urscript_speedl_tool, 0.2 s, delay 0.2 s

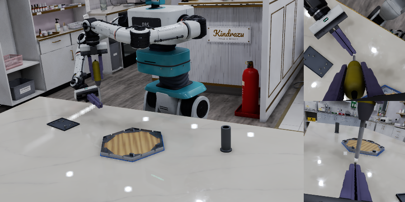R -316 653 1822, 57 23 -79, -81 0 -58, 2. L -307 498 1808, 0 100 0, 99 0 14, 34. Base. Camera 721, -2 34 94, 100 7 0

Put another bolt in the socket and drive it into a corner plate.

speedl(in_tool([0.004, 0.000, -0.001, 0.00, 0.00, 0.00]), a=5) # right
rq_move(255) # right
speedl(in_tool([0.011, 0.004, 0.017, 0.00, 0.00, 0.00]), a=5) # left
rq_move(207) # left
set_base([0.000, 0.000, 0.00])
